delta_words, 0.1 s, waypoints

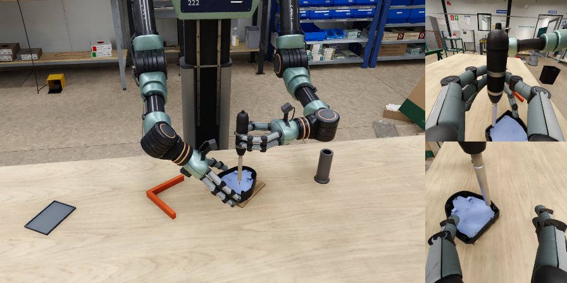R 44 635 820, 75 65 11, 14 0 -99, 126, tips 0 -75 145, 12 74 147, -12 74 146. L 80 499 839, -97 2 -23, -23 0 97, 24, tips 0 21 145, 12 -21 145, -12 -20 146. Base. Camera 720, 0 52 85, 100 0 0

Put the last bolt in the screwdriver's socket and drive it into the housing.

R left 8 near 2 tipaway 1 tipright 1t500500500i500500500m500500500 L left 10 up 2 near 2 tipaway 0 close 14t500473487i500521492m500524490
